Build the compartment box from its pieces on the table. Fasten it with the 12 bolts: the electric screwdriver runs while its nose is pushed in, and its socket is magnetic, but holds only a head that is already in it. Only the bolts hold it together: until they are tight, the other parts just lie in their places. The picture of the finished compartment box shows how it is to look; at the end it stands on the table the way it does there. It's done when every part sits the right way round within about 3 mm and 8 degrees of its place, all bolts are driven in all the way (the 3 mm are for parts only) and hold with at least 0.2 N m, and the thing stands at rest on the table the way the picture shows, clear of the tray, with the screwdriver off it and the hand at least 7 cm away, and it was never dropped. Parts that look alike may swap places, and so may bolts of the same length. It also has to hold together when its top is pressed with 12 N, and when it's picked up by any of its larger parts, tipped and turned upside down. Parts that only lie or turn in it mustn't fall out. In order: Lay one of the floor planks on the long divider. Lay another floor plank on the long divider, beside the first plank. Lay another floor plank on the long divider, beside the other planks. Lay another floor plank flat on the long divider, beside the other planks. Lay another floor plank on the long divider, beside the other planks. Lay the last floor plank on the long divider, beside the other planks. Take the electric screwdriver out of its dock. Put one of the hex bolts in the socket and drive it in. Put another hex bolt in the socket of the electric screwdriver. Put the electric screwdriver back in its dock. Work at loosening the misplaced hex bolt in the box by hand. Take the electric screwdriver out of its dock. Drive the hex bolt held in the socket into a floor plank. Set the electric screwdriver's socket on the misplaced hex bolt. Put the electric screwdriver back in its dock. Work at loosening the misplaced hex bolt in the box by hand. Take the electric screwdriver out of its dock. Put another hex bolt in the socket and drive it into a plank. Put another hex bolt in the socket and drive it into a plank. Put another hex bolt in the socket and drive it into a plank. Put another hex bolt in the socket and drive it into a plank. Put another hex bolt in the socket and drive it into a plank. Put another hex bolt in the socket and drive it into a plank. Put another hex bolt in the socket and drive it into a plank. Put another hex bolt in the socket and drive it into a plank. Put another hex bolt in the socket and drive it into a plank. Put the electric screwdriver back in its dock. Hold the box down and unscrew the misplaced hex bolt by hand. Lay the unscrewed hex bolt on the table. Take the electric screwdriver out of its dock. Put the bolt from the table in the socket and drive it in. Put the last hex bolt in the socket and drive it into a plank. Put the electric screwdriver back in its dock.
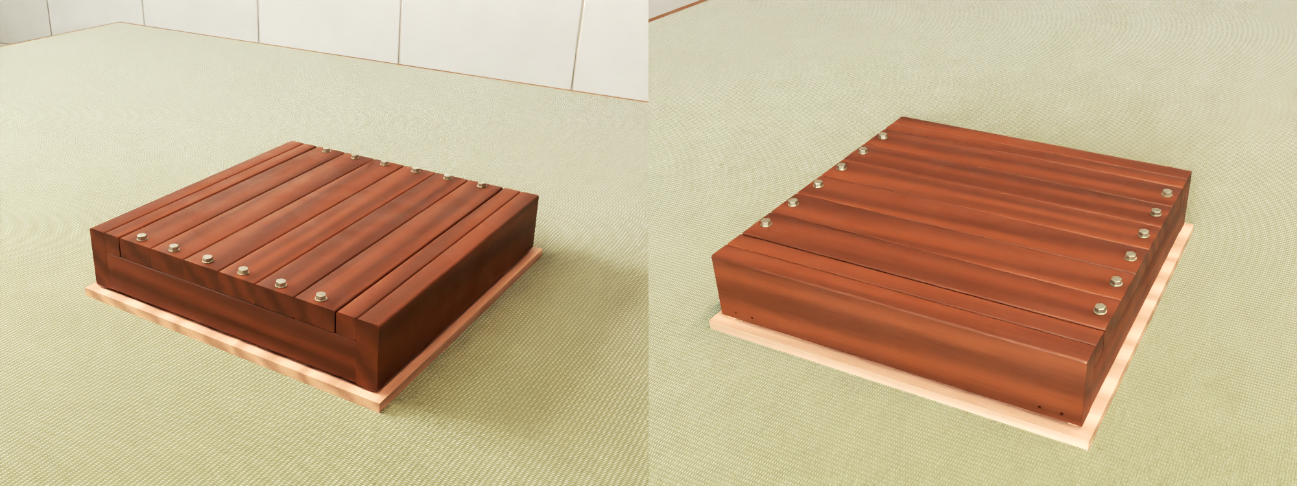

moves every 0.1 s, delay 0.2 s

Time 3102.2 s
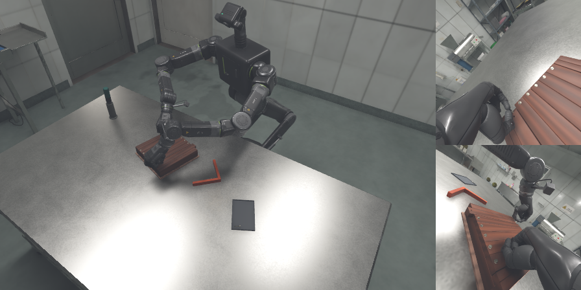C544 R434760532500593464496464407000t534568598i521543563m505540564r490538559l478537555e418716648 L426755479500600500587500549000t517463606i519447608m507455563r490457556l478458551e524716509

L501500500500481500500
L500500500500481499500
L500500501500480499500
L500500501500480499500
L500500500500481500500
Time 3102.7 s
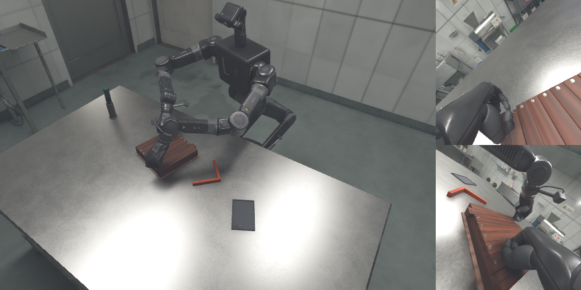C544 R434760532500593464496464407000t534568598i521543563m505540564r490538559l478537555e418716648 L427755479500600500566500575000t517463606i519447608m507455563r490457556l478458551e521716510

L501500500500481500500
L501500501500481500500
L501500501500481499500
L500500500500481499500
Rt498487510 L500500500500481499500
